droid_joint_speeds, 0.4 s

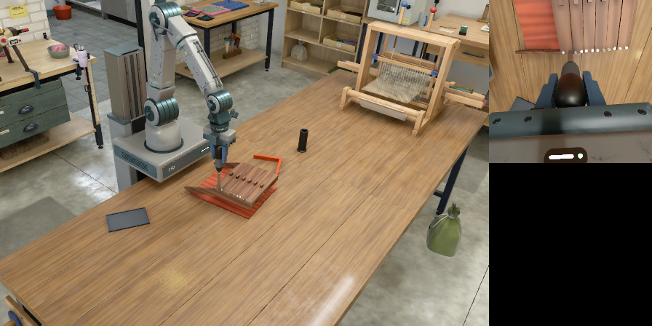R joints 8 4 3 132 0 45 -103, 395 -32 985, 0 0 -100, 99 14 0, 34. Torso joints 506. Base. Camera 1274 -1060 1863, -50 67 -55, 78 62 4

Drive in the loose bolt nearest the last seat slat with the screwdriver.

[-0.14, -0.04, 0.07, 0.03, -0.29, 0.00, 0.41, 0.78, 0.000, 0.000, 0.000, 0.000]
